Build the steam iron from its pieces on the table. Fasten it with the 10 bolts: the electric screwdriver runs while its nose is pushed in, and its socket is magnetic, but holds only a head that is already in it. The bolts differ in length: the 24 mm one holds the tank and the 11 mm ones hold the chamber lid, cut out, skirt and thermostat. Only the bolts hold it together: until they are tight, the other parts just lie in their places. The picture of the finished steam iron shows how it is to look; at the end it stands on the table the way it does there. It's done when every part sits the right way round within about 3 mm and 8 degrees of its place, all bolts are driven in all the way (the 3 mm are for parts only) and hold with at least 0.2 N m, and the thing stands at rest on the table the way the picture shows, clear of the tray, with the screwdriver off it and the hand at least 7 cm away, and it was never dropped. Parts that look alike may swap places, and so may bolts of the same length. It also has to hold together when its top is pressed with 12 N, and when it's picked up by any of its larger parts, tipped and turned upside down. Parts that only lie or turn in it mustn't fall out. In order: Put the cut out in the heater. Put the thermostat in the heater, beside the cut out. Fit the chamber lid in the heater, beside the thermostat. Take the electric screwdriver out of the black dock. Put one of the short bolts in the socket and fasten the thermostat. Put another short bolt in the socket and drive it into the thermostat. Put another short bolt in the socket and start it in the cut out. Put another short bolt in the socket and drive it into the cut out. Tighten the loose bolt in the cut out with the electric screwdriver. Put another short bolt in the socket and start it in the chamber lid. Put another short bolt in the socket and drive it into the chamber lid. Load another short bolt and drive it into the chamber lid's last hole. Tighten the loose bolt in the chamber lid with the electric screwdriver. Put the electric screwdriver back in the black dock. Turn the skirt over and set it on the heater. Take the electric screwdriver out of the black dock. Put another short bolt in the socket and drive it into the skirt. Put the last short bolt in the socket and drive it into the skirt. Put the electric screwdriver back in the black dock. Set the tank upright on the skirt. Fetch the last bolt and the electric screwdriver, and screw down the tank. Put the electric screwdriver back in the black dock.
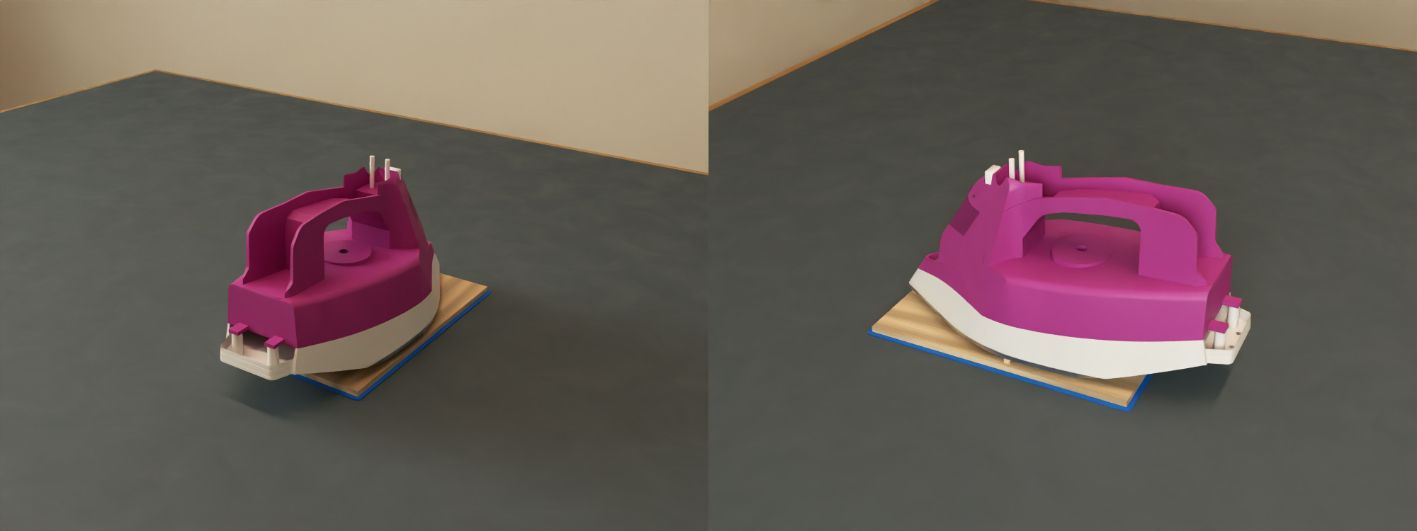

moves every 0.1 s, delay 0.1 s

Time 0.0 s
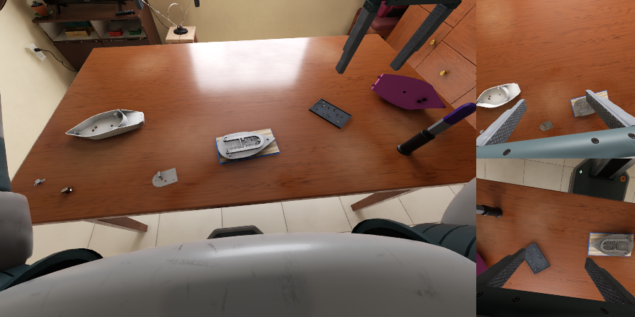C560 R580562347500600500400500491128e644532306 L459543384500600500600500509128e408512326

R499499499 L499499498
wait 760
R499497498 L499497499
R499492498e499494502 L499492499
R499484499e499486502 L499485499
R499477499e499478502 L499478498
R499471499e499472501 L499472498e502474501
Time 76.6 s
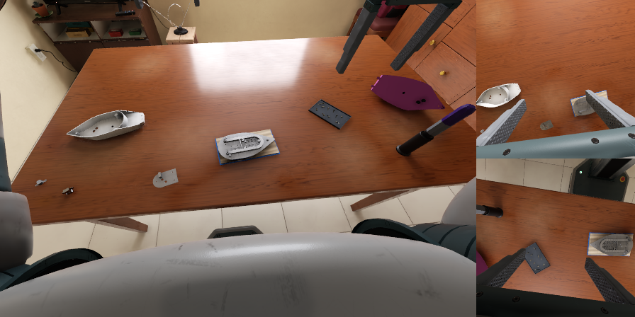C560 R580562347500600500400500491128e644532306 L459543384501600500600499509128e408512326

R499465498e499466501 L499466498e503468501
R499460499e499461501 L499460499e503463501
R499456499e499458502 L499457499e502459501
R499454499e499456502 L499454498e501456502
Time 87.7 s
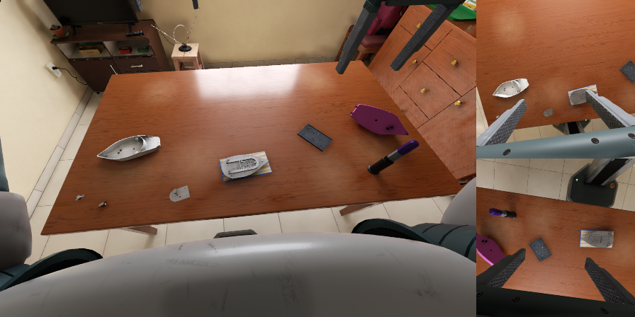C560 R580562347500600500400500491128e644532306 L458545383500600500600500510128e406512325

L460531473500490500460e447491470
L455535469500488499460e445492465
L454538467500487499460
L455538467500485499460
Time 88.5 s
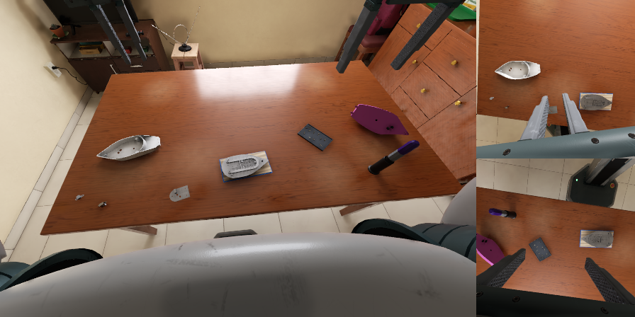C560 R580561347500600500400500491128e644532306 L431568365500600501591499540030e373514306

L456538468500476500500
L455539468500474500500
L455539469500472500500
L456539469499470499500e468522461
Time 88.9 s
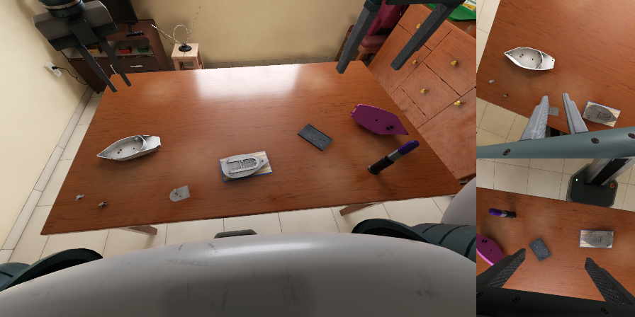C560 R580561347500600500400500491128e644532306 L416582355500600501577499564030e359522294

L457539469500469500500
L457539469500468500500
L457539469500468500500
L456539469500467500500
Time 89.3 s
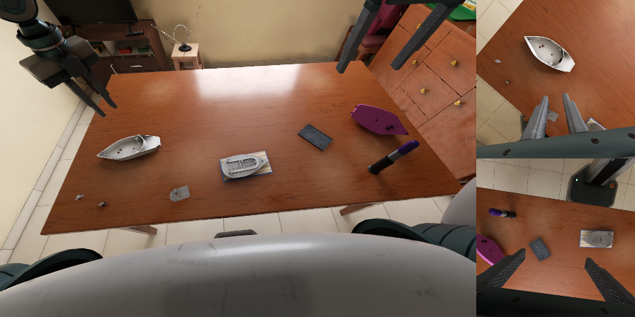C560 R580561347500600500400500491128e644532306 L401595345500600501549499587030e348530280

L456539469500467500500
L455540469500468500500
L455540469500469500500
L456540469500470500500
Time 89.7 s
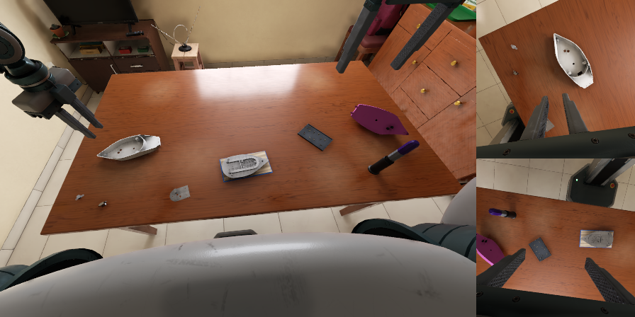C560 R580561347500600500400500491128e644532306 L386609335500600501512499599030e340538265

L457539469500471500500
L457539470500473500500
L457540470500475500500
L457541470500477501500
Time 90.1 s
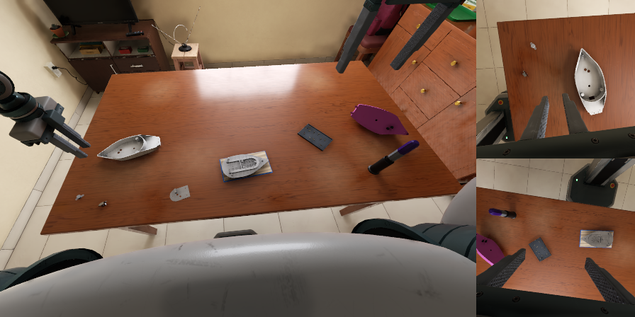C560 R580561347500600500400500491128e644532307 L371622326501600501479499598030e336545249

L458541470500478501500
L458541471500480501500
L458542471500482500500
L459543471500484500500
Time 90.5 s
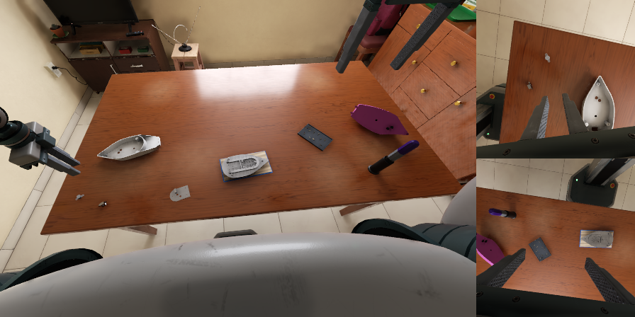C560 R580561347500600500400500491128e644532307 L357637316500600500455500589030e334549237

L459543472501486500500
L461544473501487501500
L465543476501489501500
L474540482500491501500
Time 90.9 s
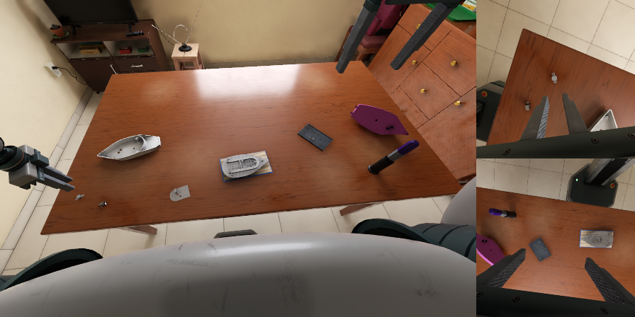C560 R580561347500600500400500491128e644532307 L343652307500600501441500581030e334551229

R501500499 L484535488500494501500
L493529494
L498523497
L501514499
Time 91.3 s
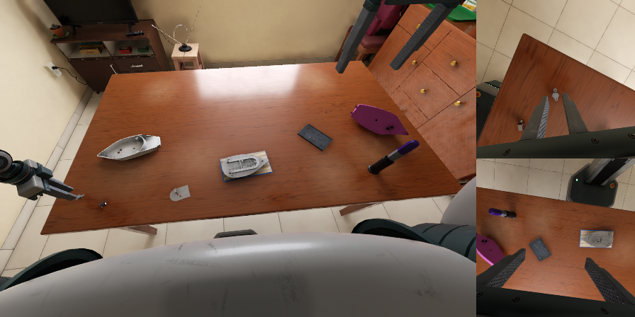C560 R580561347500600500400500491128e645532307 L337664303500600500435500576030e334552230

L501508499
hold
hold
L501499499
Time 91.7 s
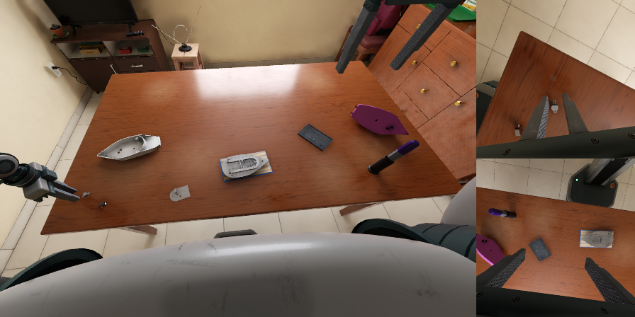C560 R580561347500600500400500491128e644532307 L337667303499600500435499576030e334553232

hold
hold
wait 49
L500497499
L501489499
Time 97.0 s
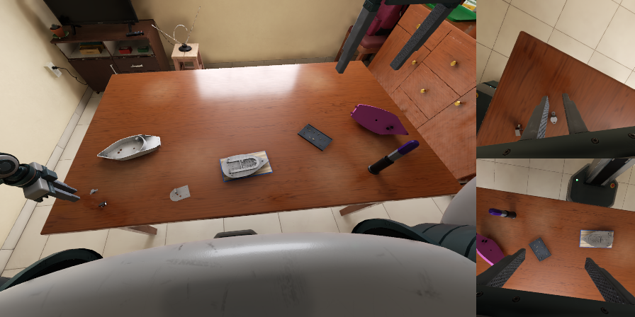C560 R580561347500600500400500491128e644532307 L338667303499600500435499576030e334553231

L501480499500502500500
L501475497501511499500
L500477496501523498500
L499485493502536498500
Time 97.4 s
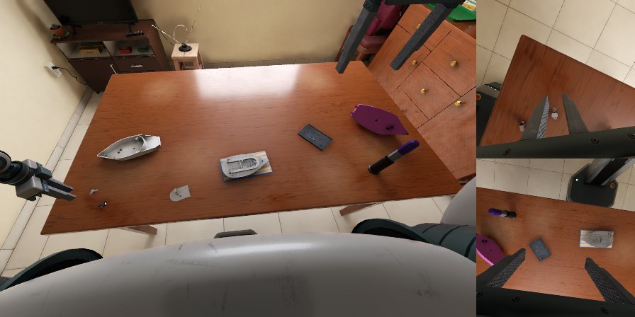C560 R580561347500600500400500491128e644532307 L338661303500600501440499580030e334552229

L499492493502544498517
L499498492503549498500
L500499493503550498500
L500500494504550498500
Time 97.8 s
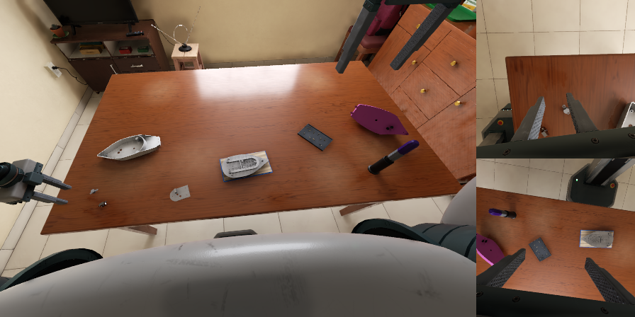C560 R580561347500600500400500491128e645532307 L337659301503600503486497599047e335551224

L500500494505550499500
L500502493505550499500
L501503493505550500500e501502493
L501506495505544500500
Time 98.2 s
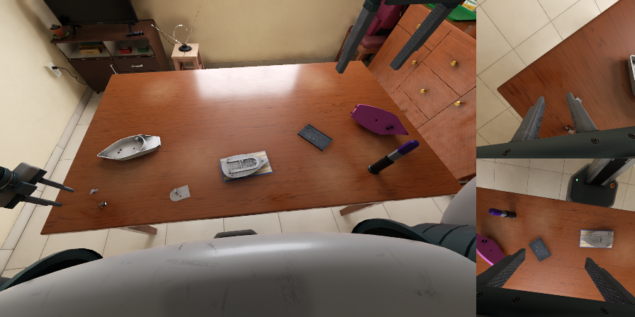C560 R580561347500600500400500491128e644532307 L337659299507600506543492590047e335550221

L501509495504536500500
L501514497503523500500
L502518499
L503516500
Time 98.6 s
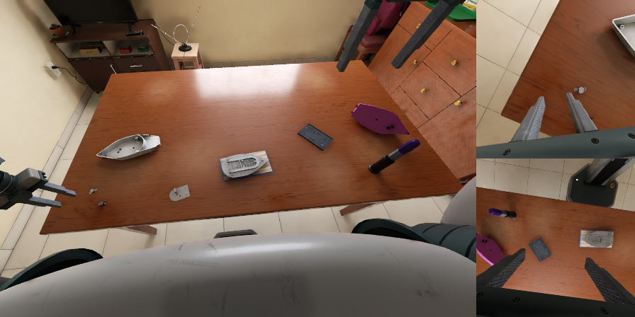C560 R580560347500600500400500491128e644531307 L337662298509599507574488566047e335550220

L502511500
hold
L501501499
hold
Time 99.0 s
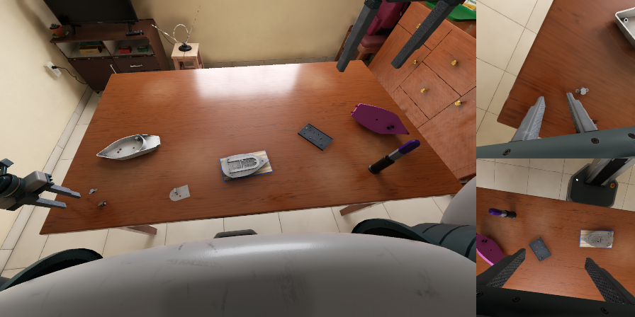C560 R580560347500600500400500491128e644531307 L337666298509599507575488565047e335551223

hold
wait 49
L500491499
L499481498
L502472501499492500500
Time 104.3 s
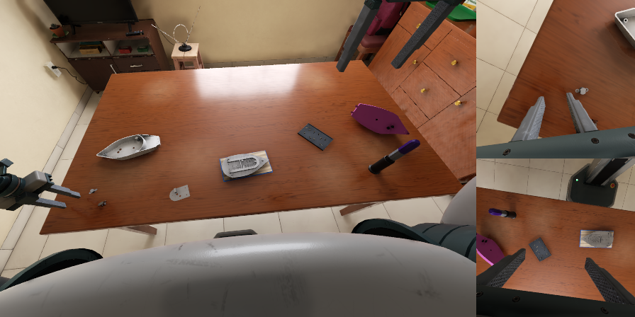C560 R580560347500600500400500491128e644531307 L337665298509599507575488565047e335551223

L505469504498482500500
L511475509496469500500
L513484511495459501483
L515492513495453501500
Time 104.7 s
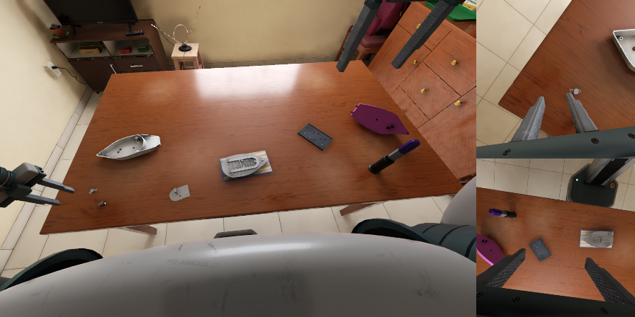C560 R580560347500600500400500491128e644531307 L339656300508599506558490581047e335550220

L514497512495451501500
L513499512496450501500
L513501510496450501500
L514503511497450502500
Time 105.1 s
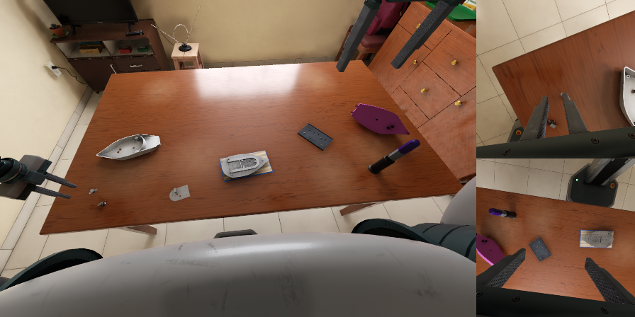C560 R580560347500600500400500491128e644531307 L343656304504600504506496600030e335550224

L515505513497450502500
L514511512498457502500
L512517510498466502500
L508521506499479501500
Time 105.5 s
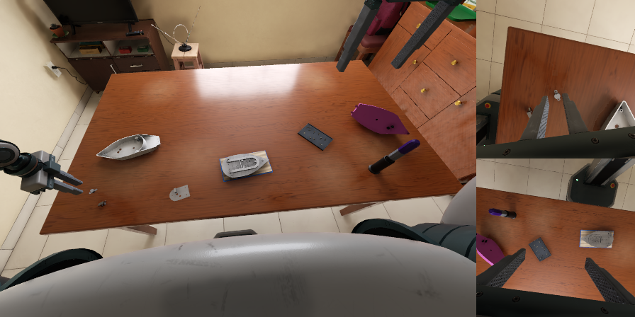C560 R580560347500600500400500491128e644531307 L348658308501600501453499588030e334552231

L504522502500489501500
L502518500
L501512499
hold
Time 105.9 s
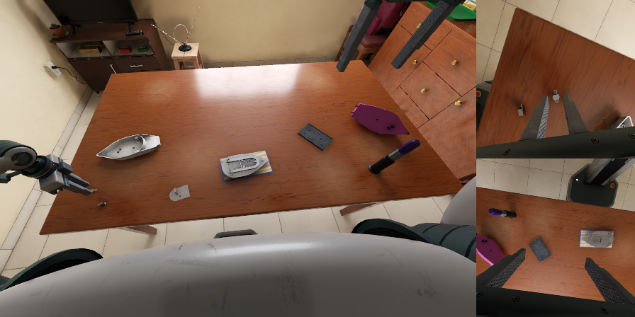C560 R580560347500600500400500491128e644531307 L350665309500600500441500581030e335555236

hold
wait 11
L500500499
L501503500
L501508500e501500508
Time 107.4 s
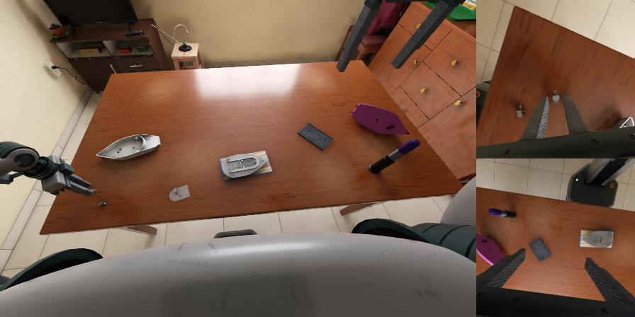C560 R580560347500600500400500491128e644531307 L350666309500600501441499581030e335555237

L501511501
L500511500
L500508499
hold
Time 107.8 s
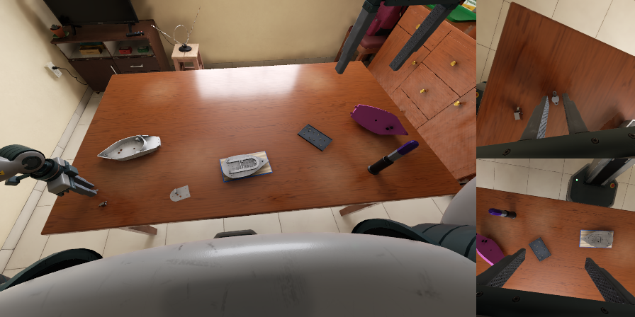C560 R580562347500600500400500491128e645532307 L350671310500600501441499581030e335557239

L501500499
hold
hold
hold
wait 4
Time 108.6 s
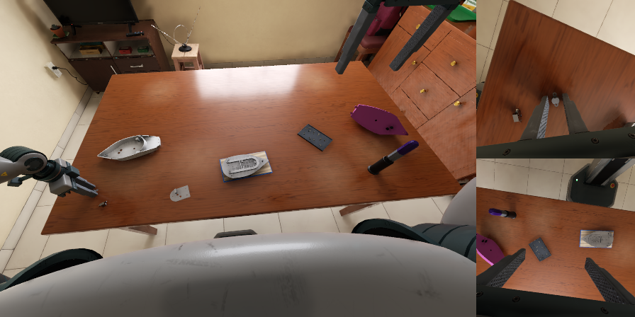C560 R580562347500600500400500491128e645532307 L350672310500600501441499581030e335557239

hold
hold
L501499500500499500470
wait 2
L500499499
hold
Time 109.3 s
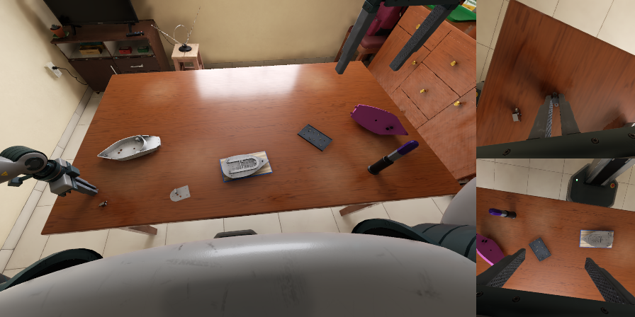C560 R580562347500600500400500491128e645532307 L350672310500600501441499581015e335557240

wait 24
L501498499
L501491499
L502481499
L510471501500499500500
L520466503500497500500
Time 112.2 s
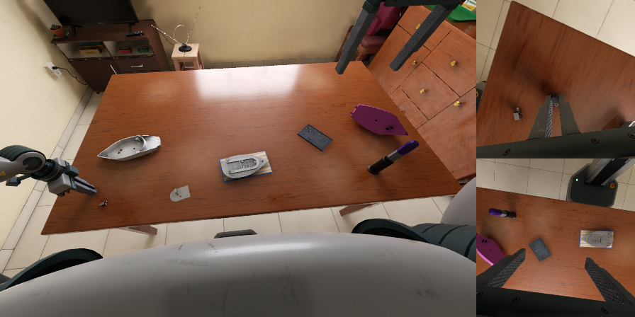C560 R580562347500600500400500491128e645532306 L350670310500600501441499581015e335557238

L536468506500495500500
L549474508500493500500
L559481510500492500500
L563485511500491500500
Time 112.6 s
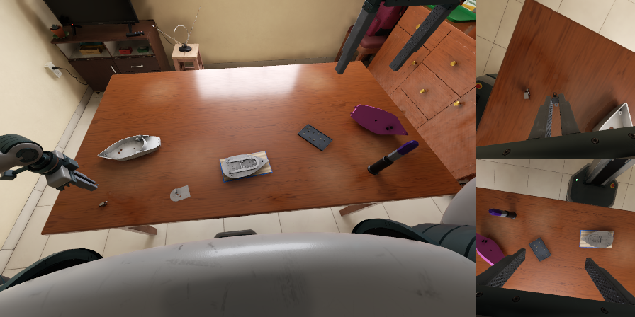C560 R580562347500600500400500491128e645532307 L359660311500600501437499578015e335555238

L565488511500489499500
L565489511500487499500e507509541
L565491511500485499500
L565492511500484500500
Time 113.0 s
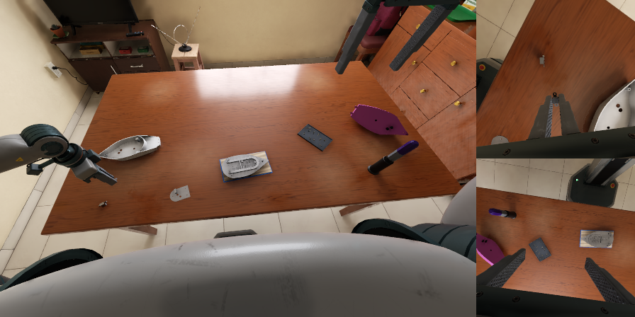C560 R580562347500600500400500491128e644532307 L381655315500600501428499569015e336558248

L566493511500483499500
L566494511500482499500
L565494511500480499500
L565495511500479500500
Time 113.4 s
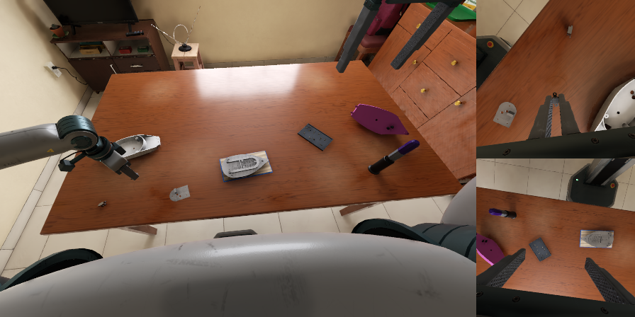C560 R580561347500600500400500491128e644532307 L402652319500600501416500554015e341561265

L565495511500478500500
L566497511500479499500e536517559
L566497512500479499500
L566498512500479499500
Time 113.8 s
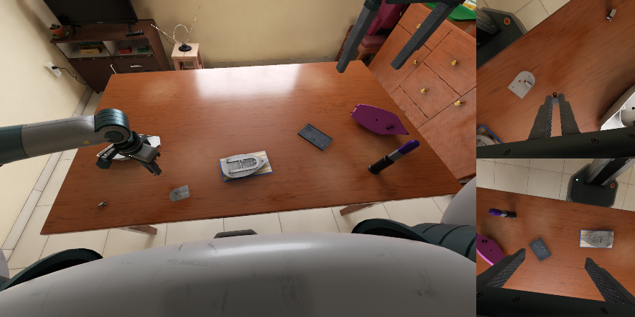C560 R580561347500600500400500491128e644532306 L424651323500600500405500532015e350568283

L566498512500480500500
L566499512500481500500
L566500511500483500500
L565501511501485499500e556516543
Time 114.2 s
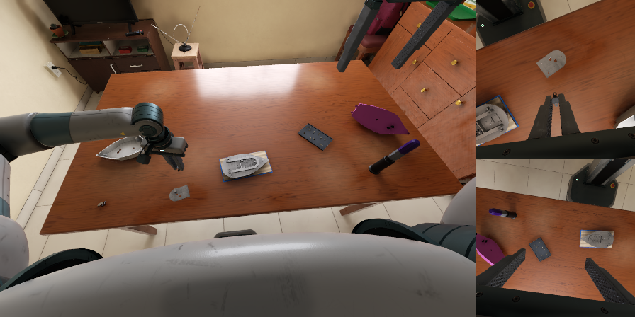C560 R580560347500600500400500491128e644531306 L446650327500600499400500509015e366573302

L565503510501487499500
L564504511501488499500
L564507511500489500500
L562509511500490500500
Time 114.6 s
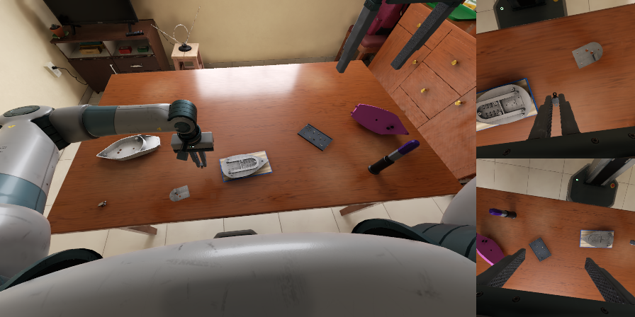C560 R580561347500600500400500491128e644532306 L468652330500600499400500492015e384580315

L555513510501492500500
L546516508501494499500
L530518505501496499500
L515517501
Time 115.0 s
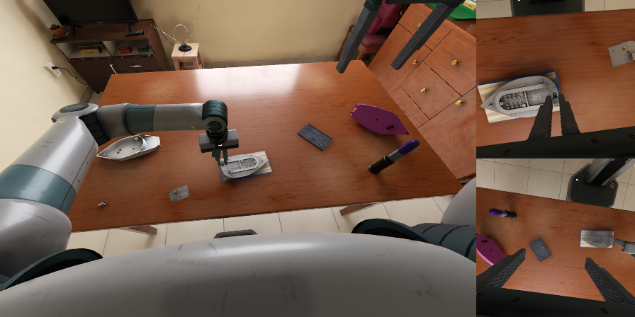C560 R580561347500600500400500491128e644532306 L487656334500600499402500482015e403586323

L505516500e507507498
L501514499
L500511499
L499508499
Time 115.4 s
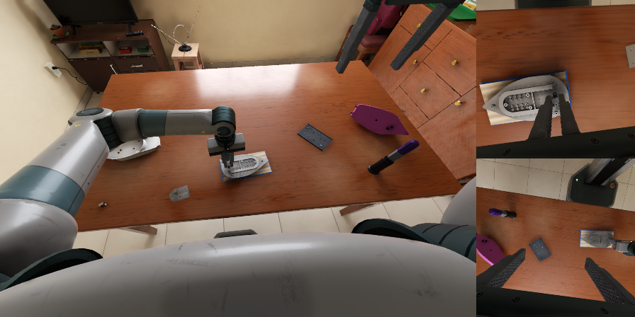C560 R580562347500600500400500491128e644532306 L492663335500600499402500480015e407589323

hold
hold
hold
L500499499500499500500
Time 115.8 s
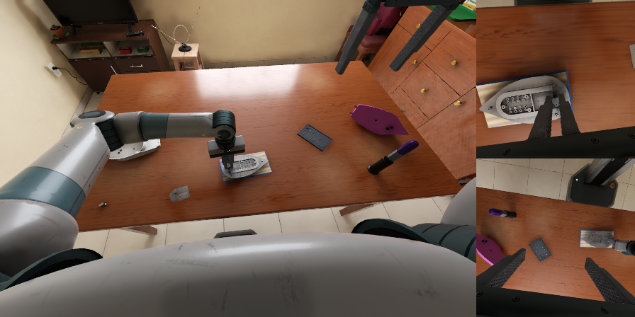C560 R580562347500600500400500491128e644532306 L491665335501600499402500480015e407591322

hold
hold
L499499499
hold
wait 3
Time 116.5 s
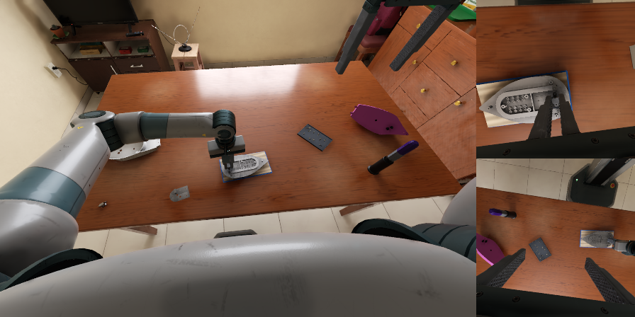C560 R580562347500600500400500491128e644532306 L492665335500600499402500479015e407591322

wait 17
L499502500
L498505500500501501500
L498508500
L498508500
hold
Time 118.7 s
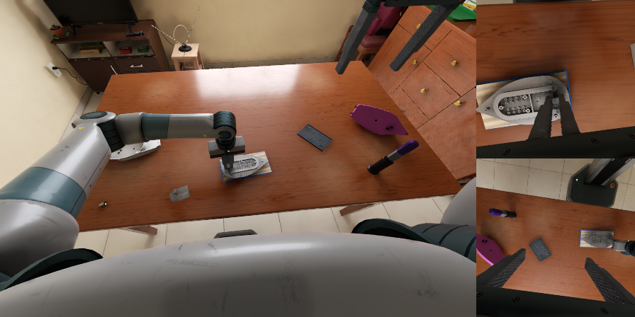C560 R580562347500600500400500491128e644532306 L491667335500600499402499480015e408591322

L499503499
hold
hold
hold
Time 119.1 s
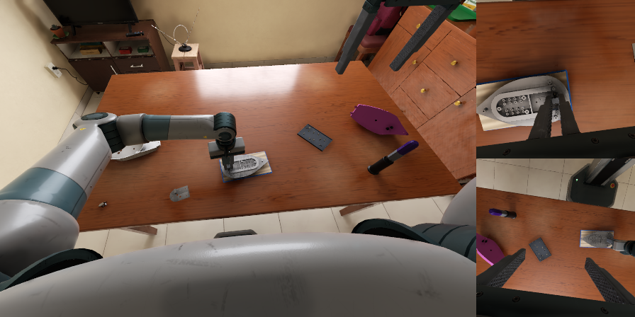C560 R580562347500600500400500491128e644532306 L491668335499600500402499480015e408592322

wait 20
L499500499500500500515
L499500499500500500506
hold
hold
